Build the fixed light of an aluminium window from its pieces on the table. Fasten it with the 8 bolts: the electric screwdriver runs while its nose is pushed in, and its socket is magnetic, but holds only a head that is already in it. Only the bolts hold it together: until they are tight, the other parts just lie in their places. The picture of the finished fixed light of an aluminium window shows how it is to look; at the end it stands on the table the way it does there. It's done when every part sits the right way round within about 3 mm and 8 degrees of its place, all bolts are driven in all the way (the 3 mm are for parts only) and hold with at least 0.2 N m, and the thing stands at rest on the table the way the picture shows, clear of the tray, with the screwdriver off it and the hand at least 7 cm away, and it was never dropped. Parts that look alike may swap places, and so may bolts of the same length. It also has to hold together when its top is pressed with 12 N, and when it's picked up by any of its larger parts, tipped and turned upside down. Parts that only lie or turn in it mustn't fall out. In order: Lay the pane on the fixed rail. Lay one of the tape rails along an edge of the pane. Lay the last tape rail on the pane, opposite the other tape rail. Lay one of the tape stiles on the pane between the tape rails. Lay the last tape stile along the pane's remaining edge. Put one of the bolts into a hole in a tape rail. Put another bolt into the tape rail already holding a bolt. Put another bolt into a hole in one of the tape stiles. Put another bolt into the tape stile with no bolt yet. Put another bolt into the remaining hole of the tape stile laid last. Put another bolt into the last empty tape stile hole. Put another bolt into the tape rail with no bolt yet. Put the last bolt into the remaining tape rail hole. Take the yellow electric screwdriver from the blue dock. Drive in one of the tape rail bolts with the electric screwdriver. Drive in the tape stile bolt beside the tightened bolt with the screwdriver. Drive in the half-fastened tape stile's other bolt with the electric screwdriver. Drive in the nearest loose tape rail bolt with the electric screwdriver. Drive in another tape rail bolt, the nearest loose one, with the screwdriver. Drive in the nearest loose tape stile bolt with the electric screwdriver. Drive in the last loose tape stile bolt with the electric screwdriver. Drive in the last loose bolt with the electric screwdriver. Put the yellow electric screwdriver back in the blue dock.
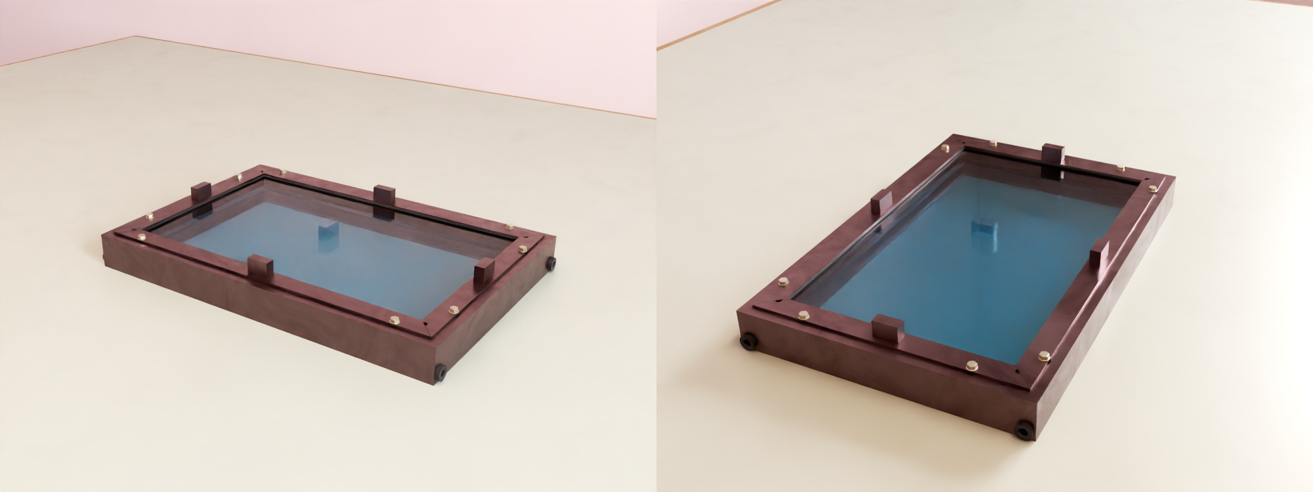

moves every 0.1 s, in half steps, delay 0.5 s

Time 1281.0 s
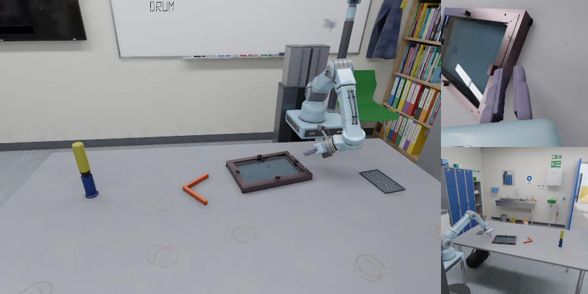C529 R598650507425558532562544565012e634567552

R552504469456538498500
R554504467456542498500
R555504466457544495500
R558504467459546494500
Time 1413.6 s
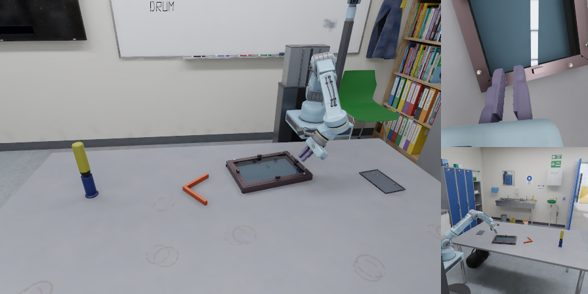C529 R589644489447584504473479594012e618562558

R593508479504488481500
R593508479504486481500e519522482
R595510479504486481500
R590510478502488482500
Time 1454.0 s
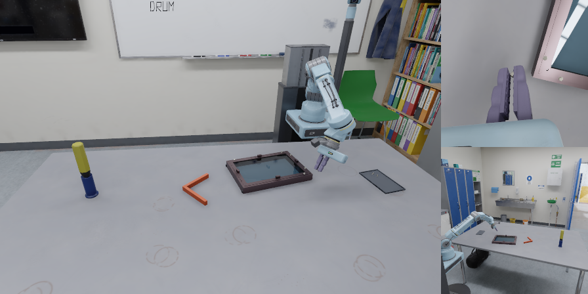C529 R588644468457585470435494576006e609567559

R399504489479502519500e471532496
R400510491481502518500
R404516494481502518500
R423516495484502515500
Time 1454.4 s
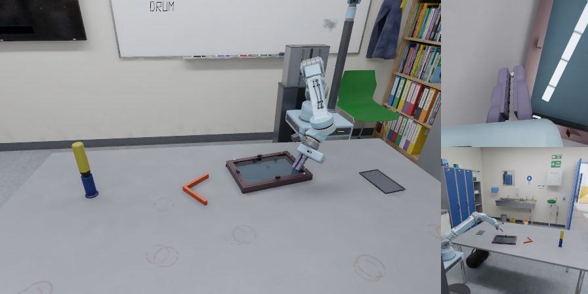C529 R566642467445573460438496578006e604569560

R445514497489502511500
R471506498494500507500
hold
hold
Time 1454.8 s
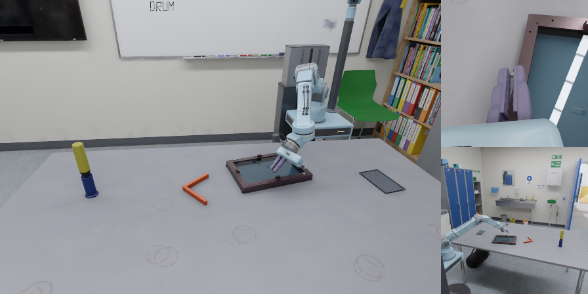C529 R544644465435558452440499580006e598577559

hold
hold
hold
hold
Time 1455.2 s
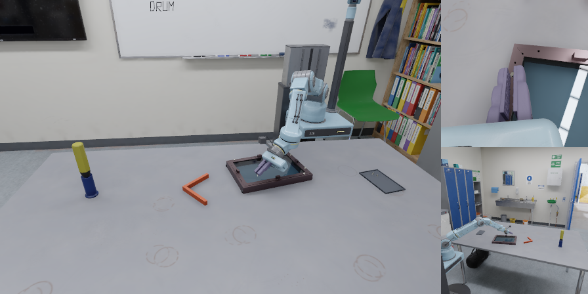C529 R534646465431550448440500580006e596581558

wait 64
R495504498
R489508494
R482514487
R478516481
R478518483
R482516487498500501500
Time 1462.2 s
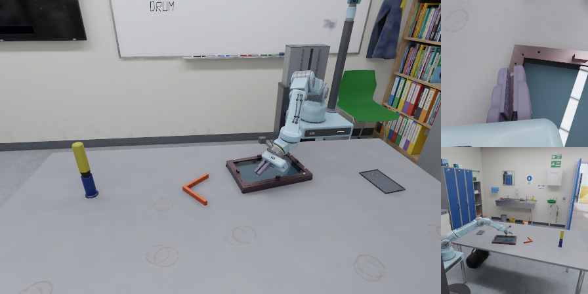C529 R533646464431550448440500580006e596582558

R489512494
R497510497
R499506498
R502506499
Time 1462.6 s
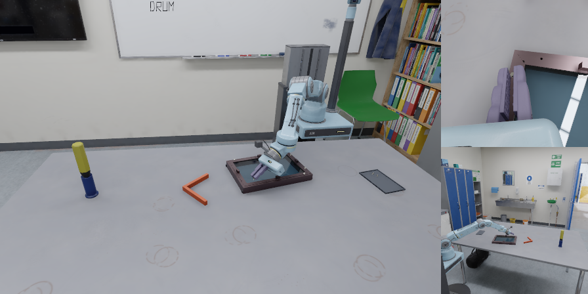C529 R529650461431551448440500580006e594589556

R500508500
R502506499
hold
R500502500
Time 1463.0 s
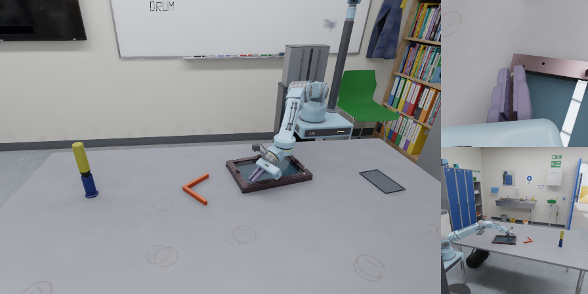C529 R528652460431550448440501580006e593593555

hold
hold
hold
hold
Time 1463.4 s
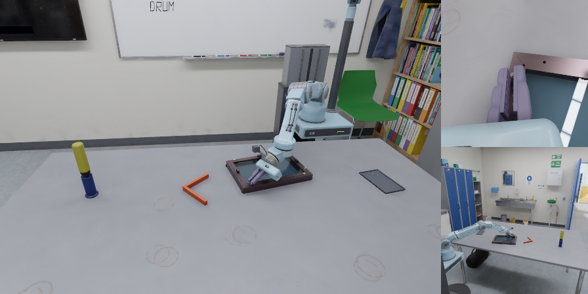C529 R528653460431550448440501580006e593594555

hold
hold
hold
hold
hold
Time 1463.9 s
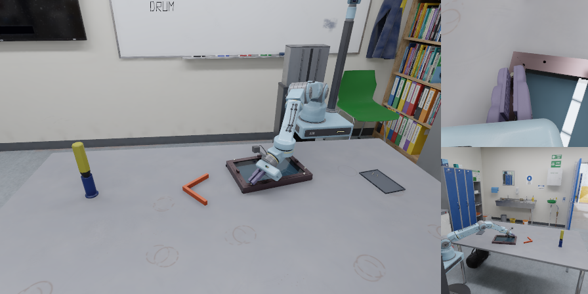C529 R528653460431550448440501580006e593594555

hold
hold
hold
hold
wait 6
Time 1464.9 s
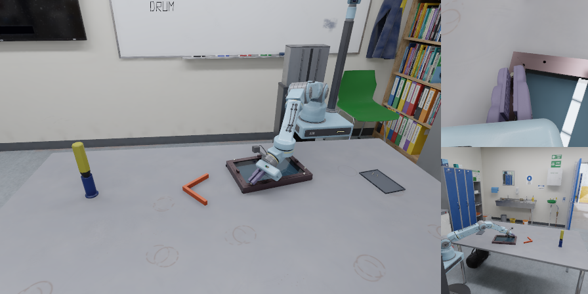C529 R528653460431550448440501580006e593594555

hold
hold
hold
hold
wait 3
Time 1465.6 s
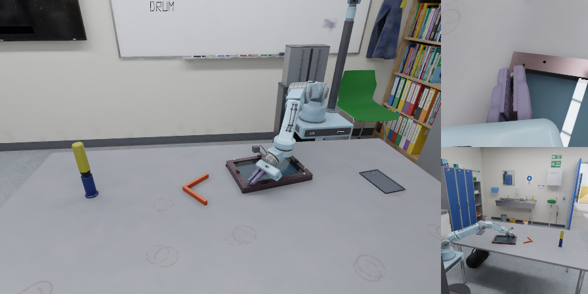C529 R528653460431550448440501580006e593594555

hold
hold
hold
hold
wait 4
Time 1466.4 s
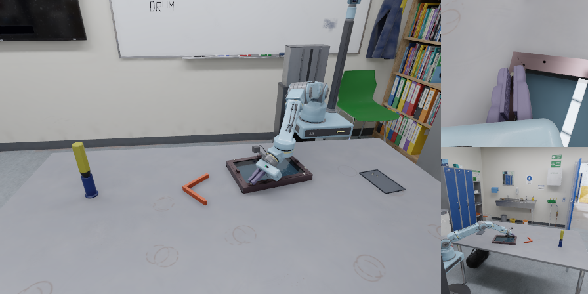C529 R528653460431550448440501580006e593594555

hold
hold
hold
hold
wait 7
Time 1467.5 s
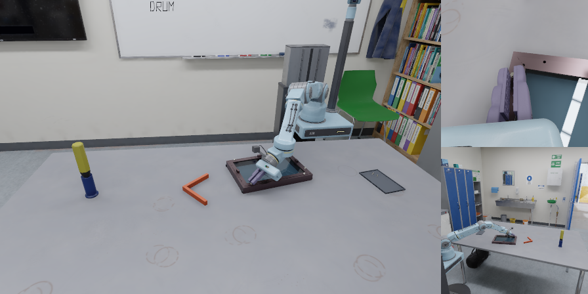C529 R528653460431550448440501580006e593594555

hold
hold
hold
hold
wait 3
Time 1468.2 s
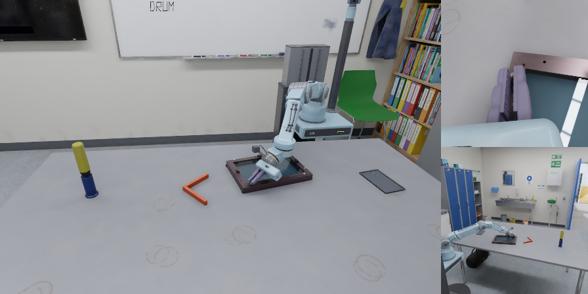C529 R528653460431550448440501580006e593594555

hold
hold
hold
hold
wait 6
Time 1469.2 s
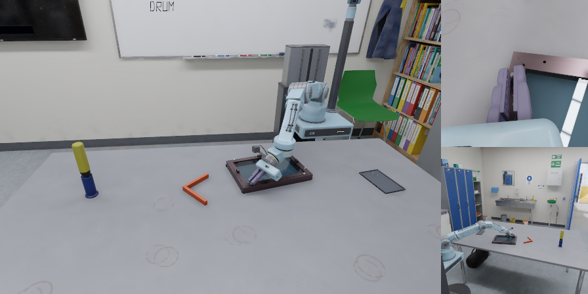C529 R528653460431550448440501580006e593594555

hold
hold
hold
hold
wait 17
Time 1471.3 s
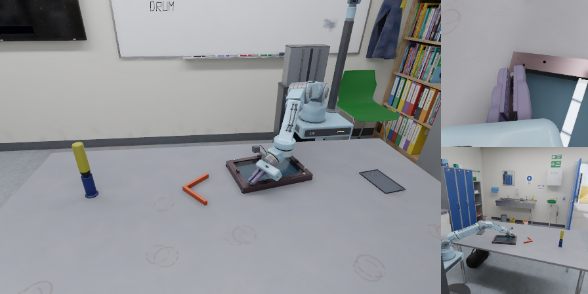C529 R528653460431550448440501580006e593594555

hold
hold
hold
hold
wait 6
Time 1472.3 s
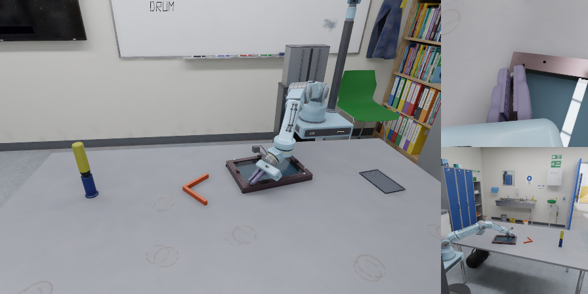C529 R528653460431550448440501580006e593594555

hold
hold
hold
hold
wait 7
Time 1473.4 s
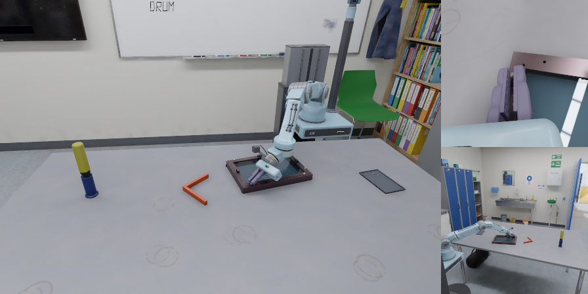C529 R528653460431550448440501580006e593594555

hold
hold
hold
hold
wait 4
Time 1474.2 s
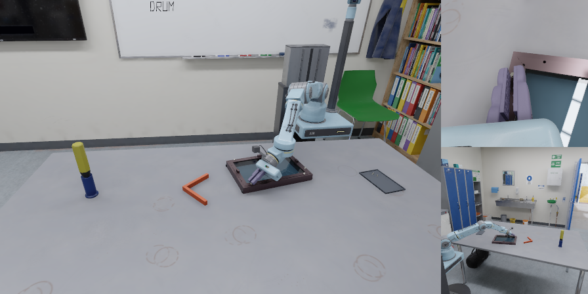C529 R528653460431550448440501580006e593594555

hold
hold
hold
hold
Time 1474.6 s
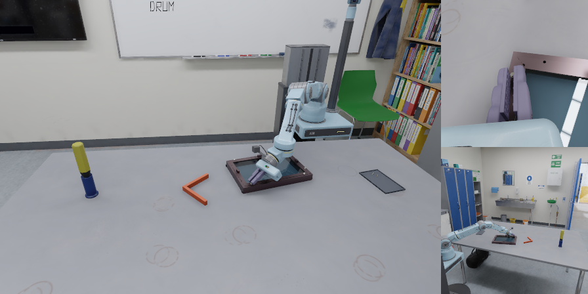C529 R528653460431550448440501580006e593594555

hold
hold
hold
hold
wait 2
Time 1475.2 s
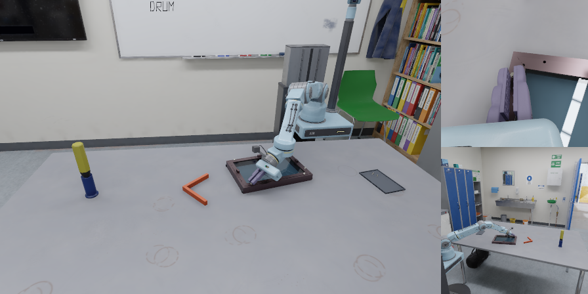C529 R528653460431550448440501580006e593594555

hold
hold
hold
hold
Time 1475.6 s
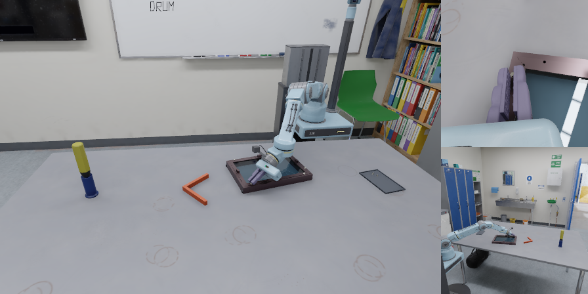C529 R528653460431550448440501580006e593594555

R500504500
R500506500
hold
R500502500500500500514
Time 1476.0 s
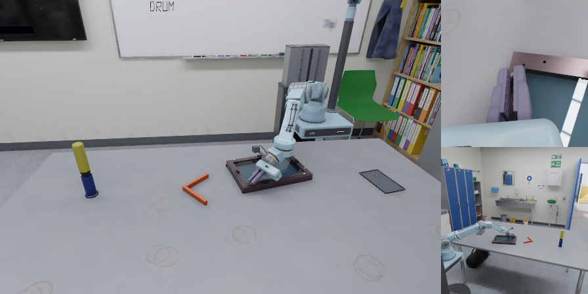C529 R528653460431550448440501580006e593594555

R500502500500500500506
hold
hold
hold
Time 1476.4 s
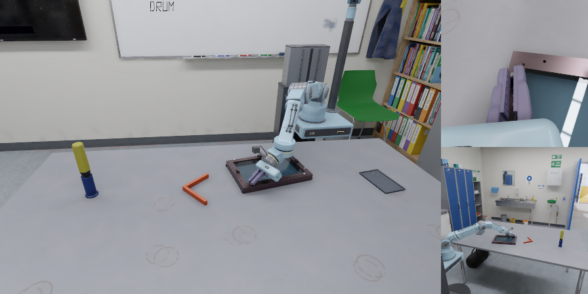C529 R528654460431550448440501580006e593594555

hold
hold
R500496504
R500494506
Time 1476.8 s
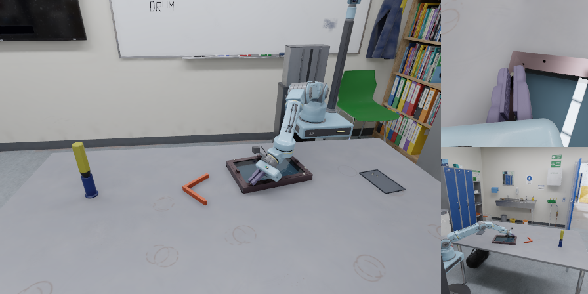C529 R528654460431550448440501580013e593594555

R502490506
R504488505
R504486505
R506488504
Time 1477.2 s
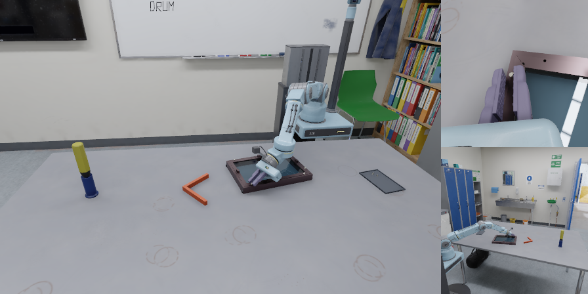C529 R528654460431550448440501580012e593594555

R512490504498502494500
R524484506496506489504e499476509
R544476509490514478500
R569474512486522469496
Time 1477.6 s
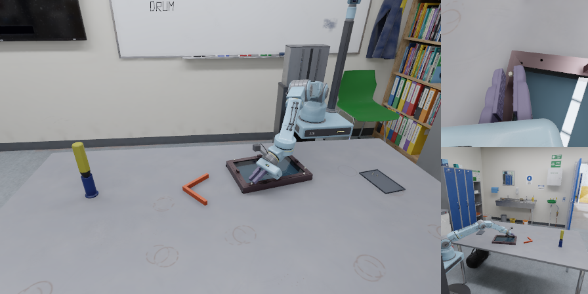C529 R529651462431550448440501580012e594590556

R587476514481528462500
R593486518480530458500
R595492519482532458500e517452515
R601492517484536457500
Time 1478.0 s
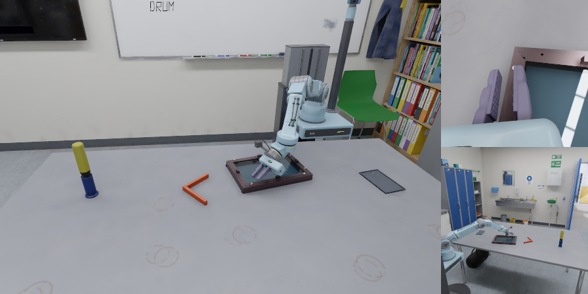C529 R534648463432554449445509583016e595584557

R602498519484538457500
R602502521484538459500
R602504519486540463500
R605506516488542462500e523484500
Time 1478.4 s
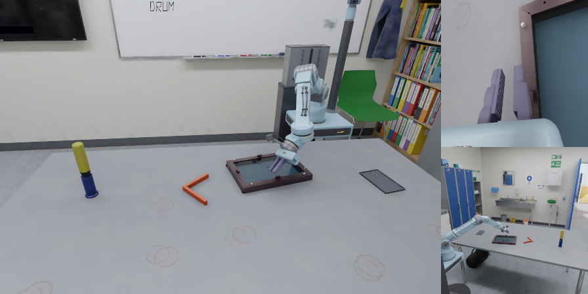C529 R554644466440566455471534589013e600572560

R603506516490542463500
R600506520490544463500
R606506519493546464500
R604504520493546466500
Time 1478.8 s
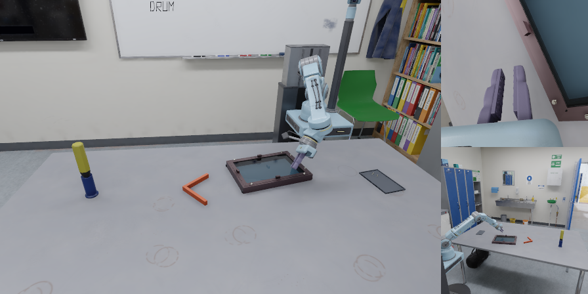C529 R576644471449578462510549587013e606565562

R602504519494546468500e524494495
R602508519497548469500
R602510519499548470500
R604510520500548472500
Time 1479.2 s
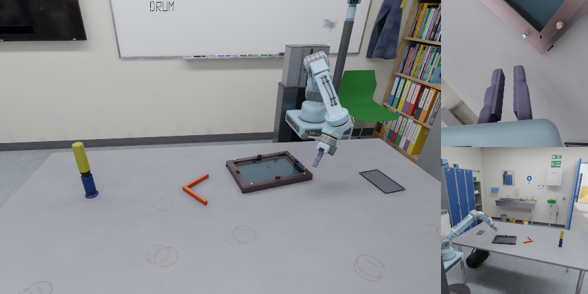C529 R599645475461587471550547573013e611562561

R602512521503550473500
R604516520504552473500e528512483
R603520518505552474500
R597522518507550478500
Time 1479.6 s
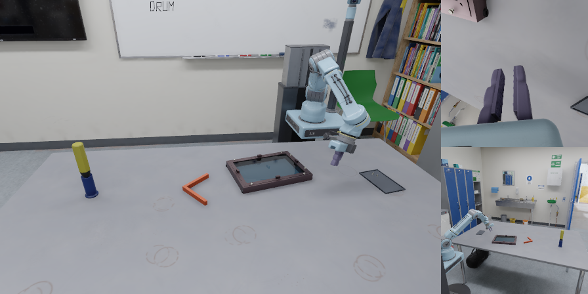C529 R621646479473594480582533547013e618560560

R595526519507550480500
R589530519509548479500e524524480
R568526515507536484500
R548520507505524492500
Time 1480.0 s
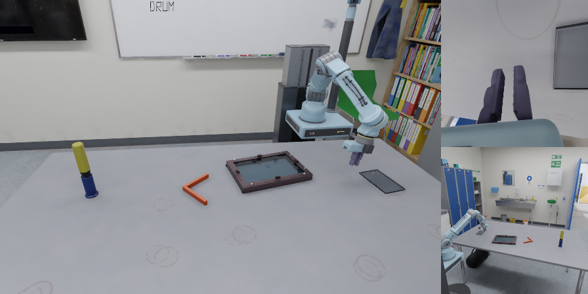C529 R644649483487599490598515512013e625562556

R525510503504512494500
R506502500501504497500
hold
R500500500
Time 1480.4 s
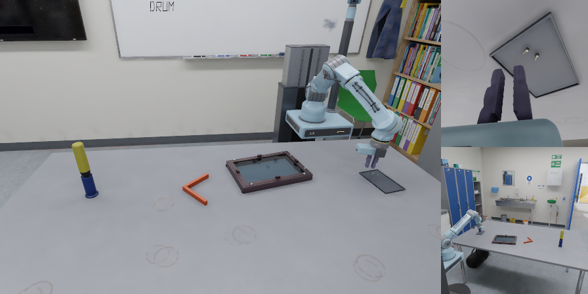C529 R664655488499600499597501477013e631566553

hold
hold
hold
hold
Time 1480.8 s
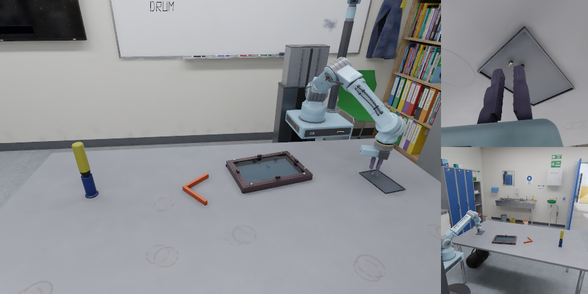C529 R666656488500600500596500473013e632567552

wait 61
R500502500
R500506500
R500512500
R501518502
R501522502
R501520502
R500514500
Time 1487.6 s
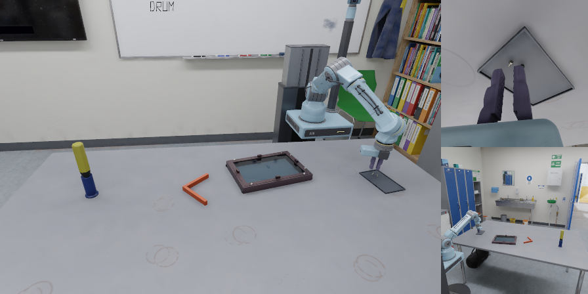C529 R666657488500600500596500473013e632568552

R500510500
R499508498
R500506500
hold
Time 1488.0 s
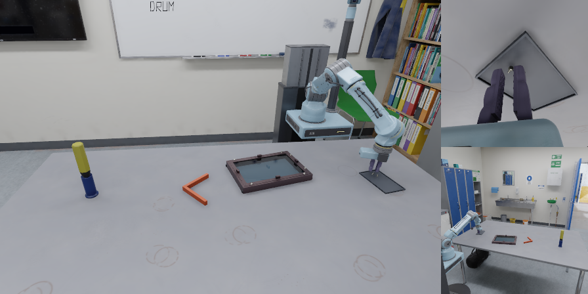C529 R666660488500600500596500473013e632570551

hold
R502502499500500500487
hold
hold
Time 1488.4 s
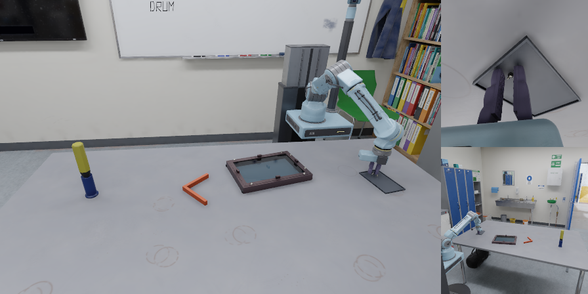C529 R666663488500600500596500473013e632571550

hold
R500502500
hold
hold
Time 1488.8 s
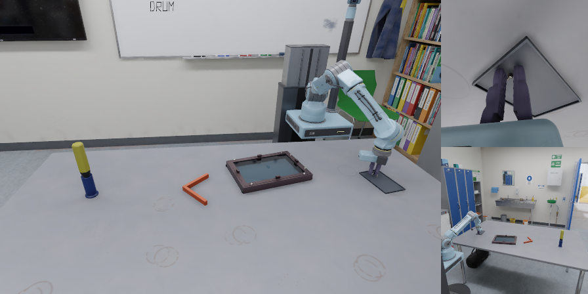C529 R666663488500600500596500473006e633571550

hold
hold
hold
hold
